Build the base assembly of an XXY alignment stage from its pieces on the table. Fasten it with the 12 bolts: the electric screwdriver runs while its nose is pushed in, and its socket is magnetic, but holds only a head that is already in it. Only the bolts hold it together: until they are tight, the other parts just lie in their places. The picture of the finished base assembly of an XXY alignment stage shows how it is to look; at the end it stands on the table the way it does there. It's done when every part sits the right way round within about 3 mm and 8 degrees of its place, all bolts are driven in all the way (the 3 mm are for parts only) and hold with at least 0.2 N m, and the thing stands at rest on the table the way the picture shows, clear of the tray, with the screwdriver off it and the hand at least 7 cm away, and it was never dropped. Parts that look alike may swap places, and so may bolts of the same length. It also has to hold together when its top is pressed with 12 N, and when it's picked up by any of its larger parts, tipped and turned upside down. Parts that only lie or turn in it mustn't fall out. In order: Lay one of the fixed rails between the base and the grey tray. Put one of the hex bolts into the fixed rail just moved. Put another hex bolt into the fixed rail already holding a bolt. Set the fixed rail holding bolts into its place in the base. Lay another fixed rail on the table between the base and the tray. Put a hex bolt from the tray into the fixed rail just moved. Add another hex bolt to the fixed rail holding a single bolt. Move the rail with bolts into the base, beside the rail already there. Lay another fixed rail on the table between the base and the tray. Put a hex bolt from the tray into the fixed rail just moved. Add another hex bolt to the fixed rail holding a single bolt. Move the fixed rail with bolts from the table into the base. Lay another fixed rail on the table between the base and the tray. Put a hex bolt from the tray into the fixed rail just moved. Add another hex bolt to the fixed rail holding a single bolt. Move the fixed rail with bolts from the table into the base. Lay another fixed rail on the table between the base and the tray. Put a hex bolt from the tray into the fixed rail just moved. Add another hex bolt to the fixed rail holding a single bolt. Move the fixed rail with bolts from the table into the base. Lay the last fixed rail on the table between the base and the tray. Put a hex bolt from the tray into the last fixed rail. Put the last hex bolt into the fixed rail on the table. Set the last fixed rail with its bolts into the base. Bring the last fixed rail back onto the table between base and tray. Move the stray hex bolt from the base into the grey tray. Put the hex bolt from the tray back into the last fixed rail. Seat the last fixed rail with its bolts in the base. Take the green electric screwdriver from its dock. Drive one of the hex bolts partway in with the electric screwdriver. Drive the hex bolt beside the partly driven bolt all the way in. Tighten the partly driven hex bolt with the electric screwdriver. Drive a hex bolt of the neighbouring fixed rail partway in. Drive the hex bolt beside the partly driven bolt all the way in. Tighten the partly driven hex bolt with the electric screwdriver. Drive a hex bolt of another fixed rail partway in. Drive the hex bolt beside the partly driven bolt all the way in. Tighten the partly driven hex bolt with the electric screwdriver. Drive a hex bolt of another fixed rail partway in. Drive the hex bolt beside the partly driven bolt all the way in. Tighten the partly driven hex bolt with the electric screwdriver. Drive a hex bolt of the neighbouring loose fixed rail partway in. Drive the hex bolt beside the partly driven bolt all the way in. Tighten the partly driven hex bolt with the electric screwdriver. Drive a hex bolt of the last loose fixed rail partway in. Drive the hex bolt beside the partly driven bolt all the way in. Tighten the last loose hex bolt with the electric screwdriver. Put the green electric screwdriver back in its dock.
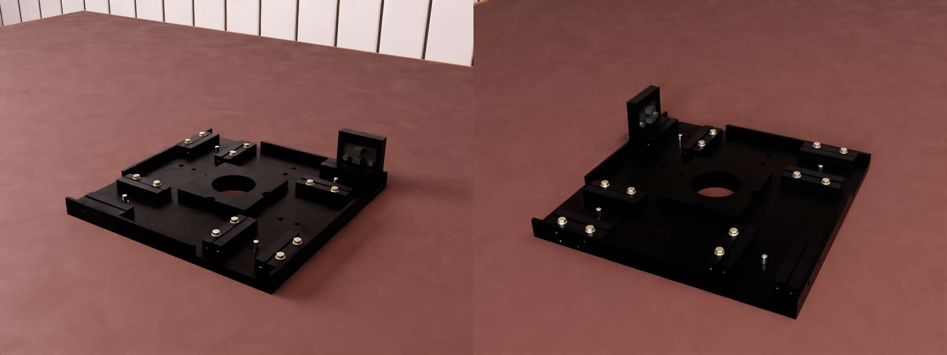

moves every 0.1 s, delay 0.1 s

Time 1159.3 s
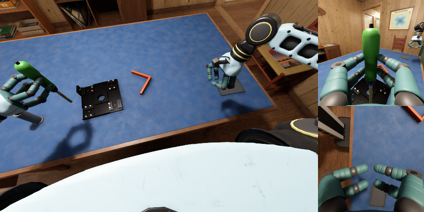C564 R555606328473596491468500595009t519487609i519513609m481513609r481487609e621551274 L401583310562501579579500438022t518519630i519481630m481481631r481519631e400599200

L499522507
L498533511
L498541513
L498544512500500501500
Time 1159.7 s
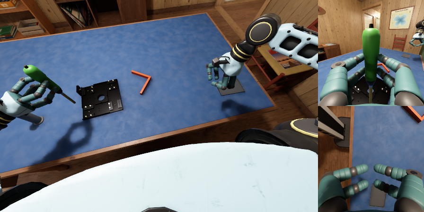C564 R555606328473596491468500595009t519487609i519513609m481513609r481487609e621551274 L401592313562500579579500438022t518519630i519481630m481481631r481519631e402601203

L498543510
L499538507
L500529504
L501520502
